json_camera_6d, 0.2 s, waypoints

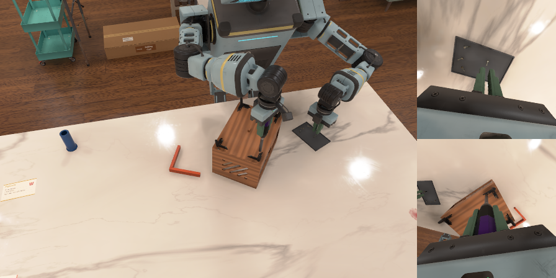R 187 -32 1053, 2 65 76, -70 56 -45, 29. L 478 -40 1376, 1 65 76, 65 58 -50, 8. Base. Camera 1082, -1 -65 -76
{"right": {"position": [0.187, -0.032, 1.053], "rotation": [0.718, 0.524, -0.459, -0.696, 0.556, -0.455], "gripper": 0.029}, "left": {"position": [0.478, -0.040, 1.376], "rotation": [0.763, -0.497, 0.413, 0.646, 0.579, -0.497], "gripper": 0.008}, "base": [0.000, 0.000, 0.000]}

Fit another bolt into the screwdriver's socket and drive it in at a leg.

{"right": {"position": [0.186, -0.031, 1.054], "rotation": [0.718, 0.524, -0.459, -0.696, 0.556, -0.454], "gripper": 0.000}, "left": {"position": [0.478, -0.040, 1.376], "rotation": [0.763, -0.497, 0.414, 0.647, 0.579, -0.497], "gripper": 0.009}, "base": [0.000, 0.000, 0.000]}
